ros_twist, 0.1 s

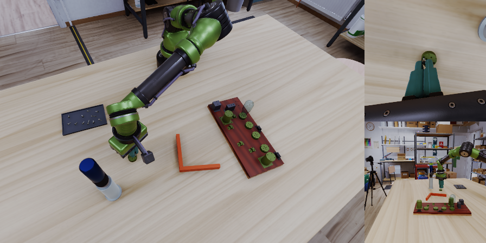R 342 -352 38, -9 -3 -100, 36 -93 0, 5. Camera 622 -380 588, -45 34 -83, 52 85 7

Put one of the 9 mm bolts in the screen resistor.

twist: {linear: {x: 0.006, y: 0.020, z: 0.040}, angular: {x: 0.00, y: 0.00, z: 0.09}}
gripper: {position: 0.006}
